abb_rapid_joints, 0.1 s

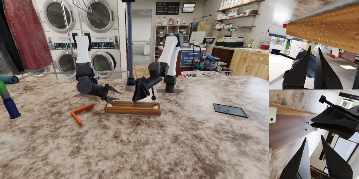R joints 14 11 121 24 24 2, 322 -73 860, -6 93 -37, -42 31 85, 28. L joints 37 -5 145 -20 60 -15, 313 13 827, 30 -85 -43, 94 34 -2, 14. Camera 922 -11 1167, -91 4 -41, 5 100 -1
T_ROB_R: MoveAbsJ [14.1,10.6,120.9,24.4,23.8,2.4], vmax, fine, tool0;
T_ROB_R: g_MoveTo 27.8;
T_ROB_L: MoveAbsJ [37.4,-5.0,145.4,-20.3,60.3,-14.6], vmax, fine, tool0;
T_ROB_L: g_MoveTo 14.1;

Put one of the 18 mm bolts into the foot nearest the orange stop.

T_ROB_R: g_MoveTo 27.9;
T_ROB_L: MoveAbsJ [36.0,-8.4,142.5,-12.7,60.1,-16.1], vmax, fine, tool0;
